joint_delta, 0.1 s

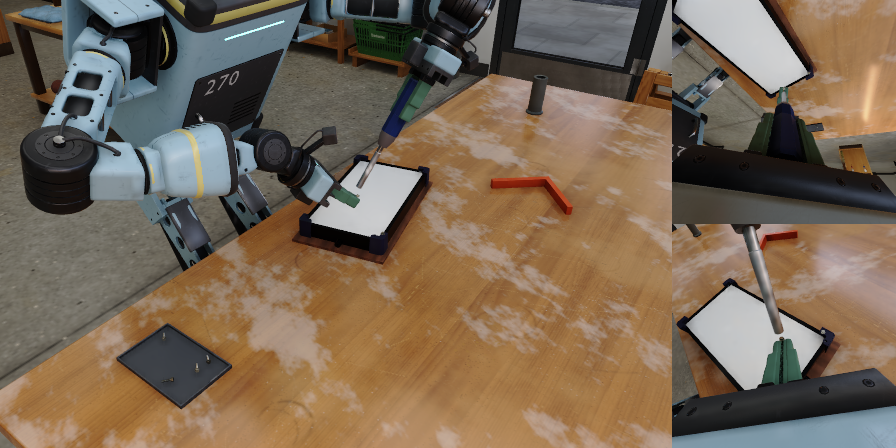R joints 98 55 -89 126 -126 35 20, 471 -89 90, 38 67 -64, 87 -50 0, 2. L joints 118 19 -74 78 113 -89 -65, 520 -2 249, -25 -46 -85, 81 -59 7, 30. Torso joints 375. Base. Camera 1008 -854 645, -50 67 -55, 80 60 0

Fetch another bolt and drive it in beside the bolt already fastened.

R506504502504509503497498 L500500501500501500500470 B500500500
